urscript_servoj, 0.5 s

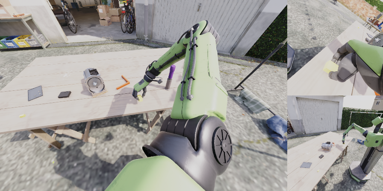R joints -50 116 94 39 68, 413 -364 71, -5 10 -99, 45 89 7, 22, tips 15 28 124, 24 65 125, 6 66 125, -10 42 56. Torso joints 616. Base. Head -48 50. Camera 102 -58 607, 43 -48 -77, -74 -67 0
servoj([-0.8753, 2.0235, 1.6386, 0.6841, 1.1913])
rq_move(196)
set_thumb([0.015, 0.028, 0.124])
set_index([0.024, 0.065, 0.125])
set_middle([0.006, 0.066, 0.125])
set_ring([-0.010, 0.042, 0.056])
set_torso([0.616])
set_base([0.000, 0.000, 0.0000])
set_head([-0.8376, 0.8710])

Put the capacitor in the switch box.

servoj([-0.8742, 2.0242, 1.6388, 0.6840, 1.1923])
rq_move(236)
set_thumb([0.015, 0.035, 0.122])
set_index([0.023, 0.062, 0.124])
set_middle([0.006, 0.062, 0.124])
set_torso([0.662])
set_base([0.000, 0.000, 0.0002])
set_head([-0.8361, 0.8719])
